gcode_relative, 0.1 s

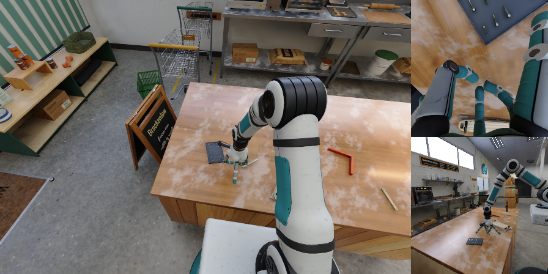R 528 113 56, 0 -1 -100, 31 -95 1, 17, tips 0 -16 132, 112 -36 129, 9 13 133, -9 14 133, -112 -36 130. Base. Camera 17 199 900, 61 9 -78, 15 -99 0

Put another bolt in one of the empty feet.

G91 G1 X11.3 Y20.6 Z-0.2 A-0.2 B0.4 C0.7 S16.8
